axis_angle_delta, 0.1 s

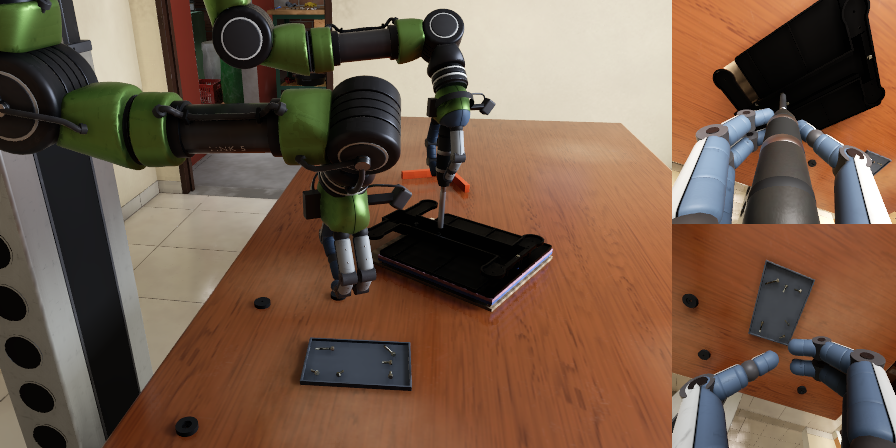R 401 -130 139, 0 0 -100, 50 -86 0, 9, tips 0 -14 130, 12 13 131, -12 13 131. L 518 255 163, -3 -2 -100, 42 -91 0, 20, tips 0 19 145, 12 -19 146, -12 -16 145. Base. Camera 518 -727 511, -18 89 -42, 98 20 -2

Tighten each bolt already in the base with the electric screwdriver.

right position: -0.1 0.0 0.0; rotation: 0.44 -0.90 -0.01 0.1; gripper: 0.9; thumb: 0.0 0.1 0.0; index: 0.0 -0.1 0.0; middle: 0.0 -0.1 0.0
left position: 2.2 -1.6 2.5; rotation: -0.78 0.61 0.12 0.1; gripper: 0.5; thumb: 0.0 -3.2 -1.6; index: 0.0 2.5 -1.1; middle: 0.0 2.2 -1.0
base: 0.0 0.0 0.0
